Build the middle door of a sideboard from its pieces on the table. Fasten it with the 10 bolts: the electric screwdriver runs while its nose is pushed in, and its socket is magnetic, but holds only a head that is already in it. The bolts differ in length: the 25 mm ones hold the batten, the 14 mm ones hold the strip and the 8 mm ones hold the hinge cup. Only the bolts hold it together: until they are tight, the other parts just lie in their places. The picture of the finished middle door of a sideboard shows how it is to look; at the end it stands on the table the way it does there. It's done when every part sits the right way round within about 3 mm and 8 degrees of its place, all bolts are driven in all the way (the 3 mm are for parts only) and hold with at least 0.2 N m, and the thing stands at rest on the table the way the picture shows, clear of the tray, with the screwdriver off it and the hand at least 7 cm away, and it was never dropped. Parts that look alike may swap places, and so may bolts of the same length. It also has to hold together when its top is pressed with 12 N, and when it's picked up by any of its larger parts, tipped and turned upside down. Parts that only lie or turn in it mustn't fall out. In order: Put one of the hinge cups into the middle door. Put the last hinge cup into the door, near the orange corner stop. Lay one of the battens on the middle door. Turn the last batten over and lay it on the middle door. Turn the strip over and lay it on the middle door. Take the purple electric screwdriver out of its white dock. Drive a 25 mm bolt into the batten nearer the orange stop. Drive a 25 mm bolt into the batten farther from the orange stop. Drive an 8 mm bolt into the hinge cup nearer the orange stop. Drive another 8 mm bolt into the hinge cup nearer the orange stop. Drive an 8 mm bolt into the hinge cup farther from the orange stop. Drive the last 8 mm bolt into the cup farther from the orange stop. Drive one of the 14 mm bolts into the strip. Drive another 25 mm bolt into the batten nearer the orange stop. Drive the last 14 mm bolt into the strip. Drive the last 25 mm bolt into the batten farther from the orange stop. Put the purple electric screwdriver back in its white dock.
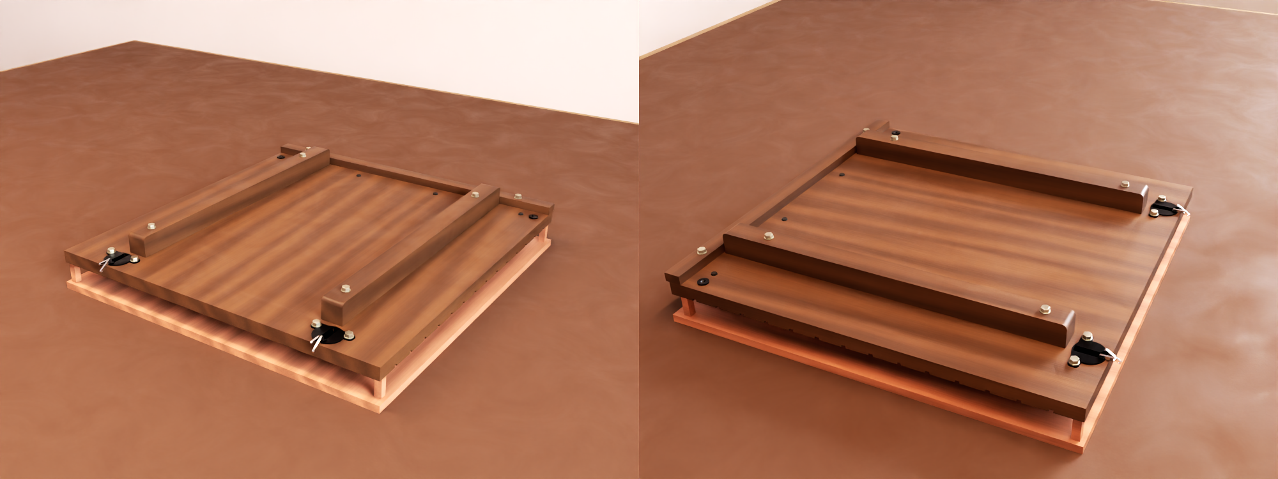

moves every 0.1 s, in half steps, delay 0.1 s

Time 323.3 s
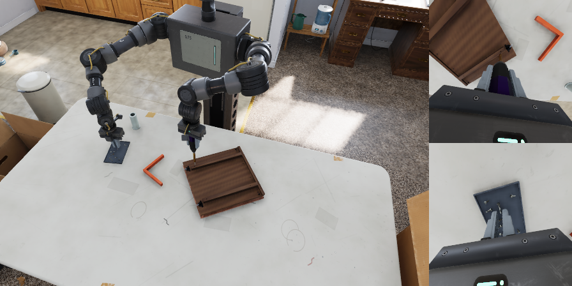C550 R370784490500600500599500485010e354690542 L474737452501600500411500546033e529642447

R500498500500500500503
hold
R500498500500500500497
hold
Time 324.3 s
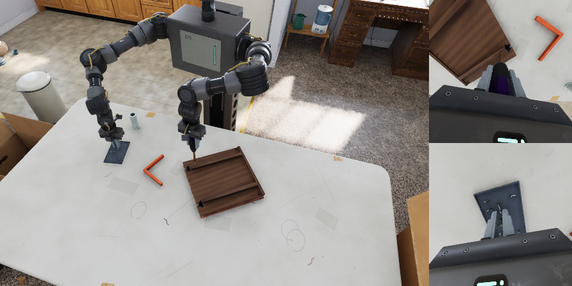C550 R369783490500600500599500485010e354690542 L474737452501600500411500546033e529642447

R502500501500500500497
R502500501500500500497 L500498500
L499500497
L498502495
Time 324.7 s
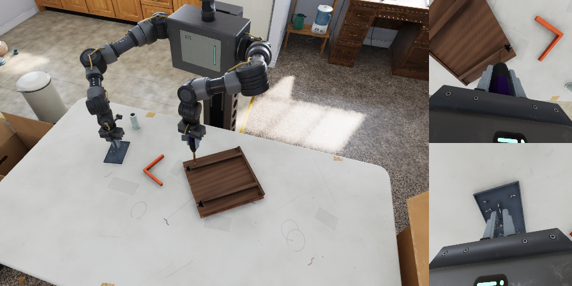C550 R370783489500600500599500485007e355690542 L474737452501600500411500546033e529642447

L498504495
L499506497
L498508499
R499498502 L500508500
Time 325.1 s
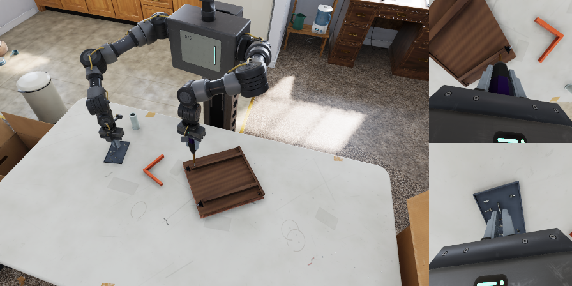C550 R370784489500600500599500485010e355690542 L474738451501600500411500546033e529643447

R499498502500500500503 L500508500
L502508501
L501508503
R500500500500500500497 L499506502
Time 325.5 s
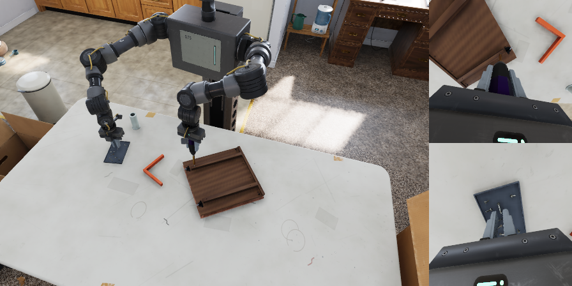C550 R369783490500600501599500485013e354690542 L473741451501600500411500546033e528645446

L500506500
R500500500500500500497 L500508500
L500508500
L500506500
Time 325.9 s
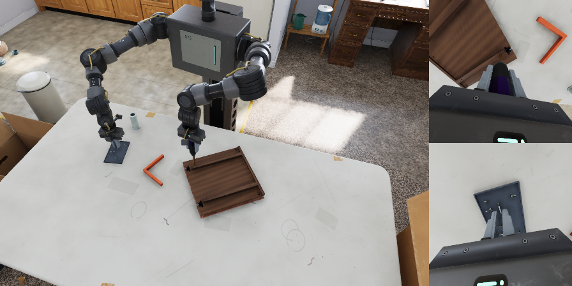C550 R369783489500600501599500485010e355690542 L473743451501600500411500546033e528646446

L500504500
L500498500
R500500500500500500503
L500498500
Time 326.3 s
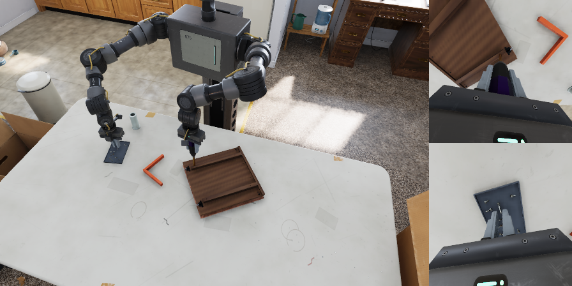C550 R369783490500600501599500485010e355690542 L473743451501600500411501546033e527647446

hold
R500498500500500500497
hold
R500500500
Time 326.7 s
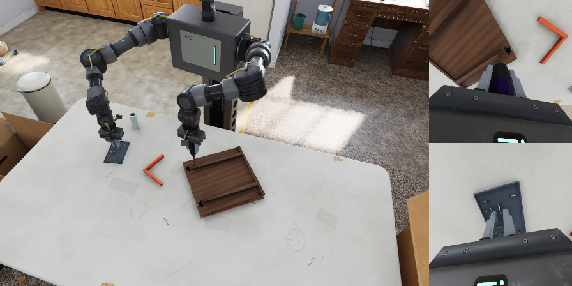C550 R369783489500600501599500485010e355690542 L473743451501600500411500546033e528647446

hold
hold
hold
R502500501500500500503 L500502500
R502500501500500500503 L500506500
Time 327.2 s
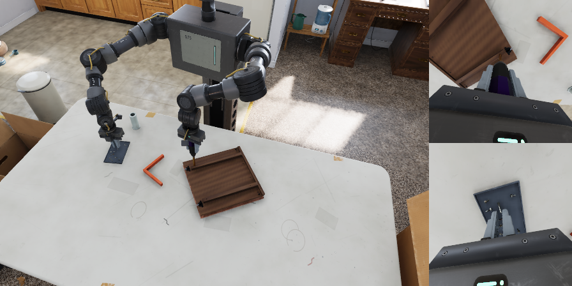C550 R369783489500600501599500485010e355690542 L473743451501600500411500546033e528647446

R500500500500500500503 L502510501
R500500500500500500497 L500510500
R500500500
L500506500
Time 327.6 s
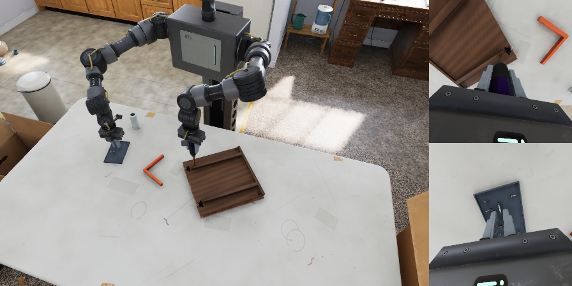C550 R370783490500600501599500485010e355690542 L473744451501600500411501546033e527647446

hold
hold
hold
R498500499500500500503
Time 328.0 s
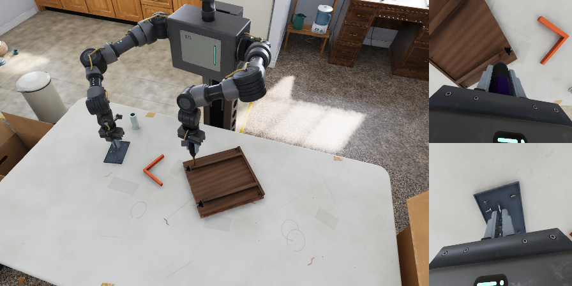C550 R370783490500600501599500485009e355690542 L473744451501600500411501546033e527647446

R498500499500500500503
R500500500500500500503
R501500498500500500497
hold
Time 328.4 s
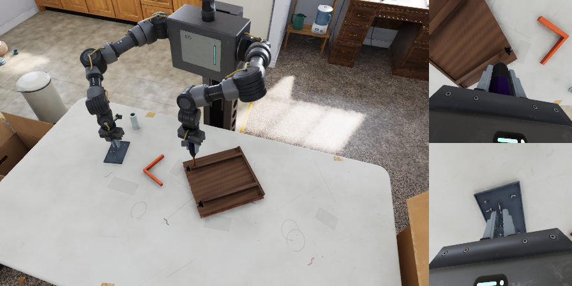C550 R369783490500600501599500485012e355690542 L473744451501600500411501546033e527647446

L500506500e505522494
L500508500
R500500500
L500508500
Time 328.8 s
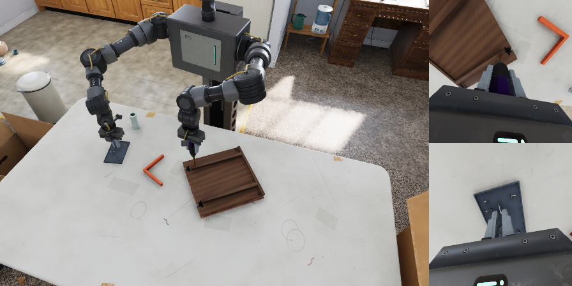C550 R369783489500600501599500485008e355690542 L473745451501600500411501546033e528650445

hold
L500508500
R500500500
L500508500
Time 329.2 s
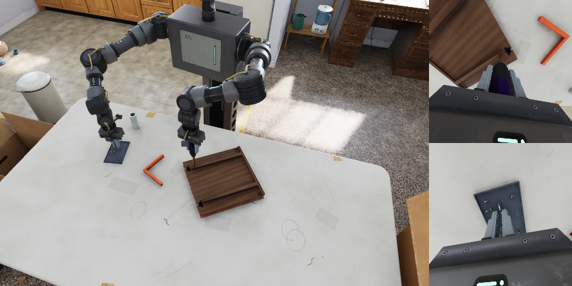C550 R369783490500600501599500485008e355690542 L473745451501600500411501546033e528650445

L500508500
L500510500
hold
hold
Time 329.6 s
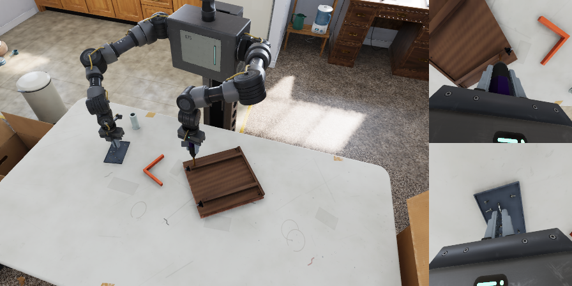C550 R369783490500600501599500485008e355690542 L473745451501600500411501546033e528650445

hold
R500502500
R502504501
R501506503 L500510500
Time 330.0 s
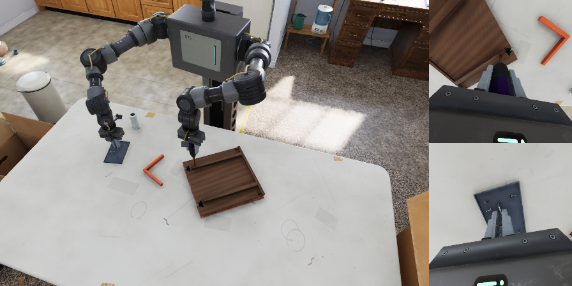C550 R369783490500600501599500485008e355690542 L473745451501600500411501546033e527650445

R501508503
R501510503
R501510503
R499510502
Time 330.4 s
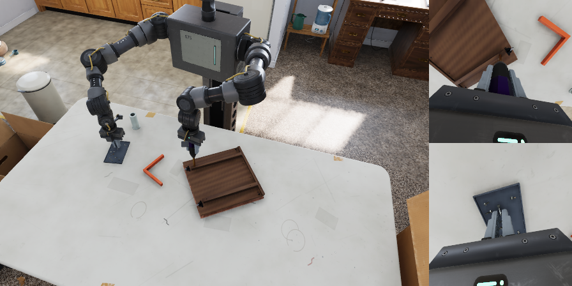C550 R370785490500600500599500485008e355691543 L473745451501600500411501546033e527650445

R500512500
R500510500 L500510500
R501508498
R501508498
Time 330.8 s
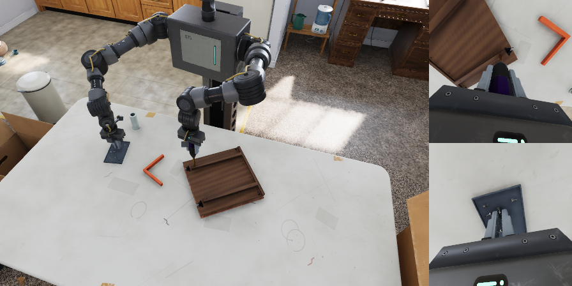C550 R370787491500600501599500485008e355692543 L473746451501600500411501546033e527651445

R501508498
R500506500
R500500500 L500510500
hold
